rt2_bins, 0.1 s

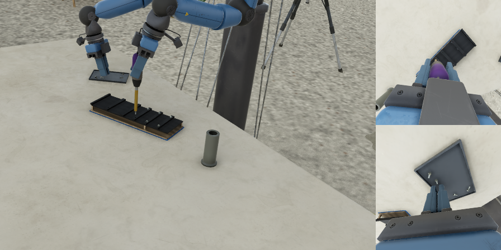R 418 -194 32, -15 28 -95, -87 -49 0, 7. L 511 176 194, 29 -18 -94, -54 -84 -1, 37. Base. Camera 1222 1280 735, -57 -67 -48, -79 61 9

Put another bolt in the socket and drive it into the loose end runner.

0 128 128 128 128 128 128 210 128 128 126 128 128 128 180 128 128 128
